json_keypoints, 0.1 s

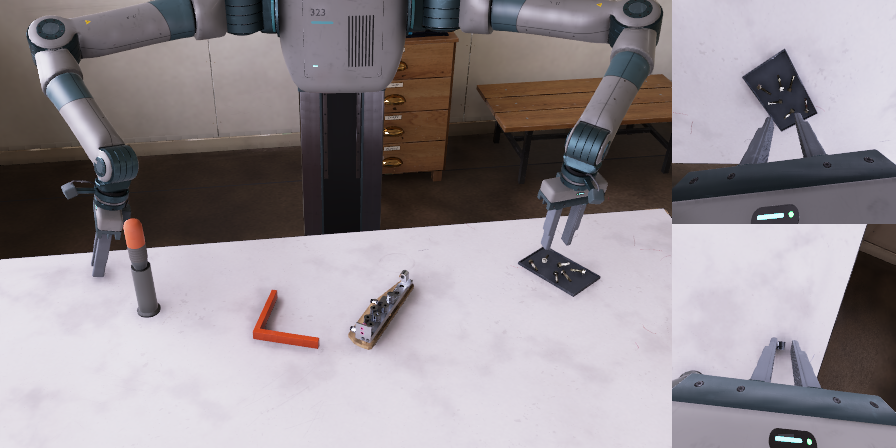R 523 -542 21, 6 -30 -95, -96 -29 3, 26. L 504 457 62, -13 -4 -99, 29 -96 0, 40. Base. Camera 1829 -33 1032, -82 1 -57, 1 100 -1
{"right": {"points": [515.3, -505.9, 135.5, 545.0, -535.5, 20.7, 501.0, -549.0, 22.0]}, "left": {"points": [519.7, 462.0, 181.1, 512.8, 428.3, 62.3, 495.4, 485.3, 62.1]}, "base": [0.0, 0.0, 0.000]}

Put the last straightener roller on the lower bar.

{"right": {"points": [534.7, -562.9, 144.6, 550.1, -538.5, 25.9, 506.3, -552.8, 26.2]}, "left": {"points": [520.1, 461.9, 180.8, 513.1, 428.3, 62.0, 495.7, 485.3, 61.9]}, "base": [-0.1, 0.0, 0.000]}
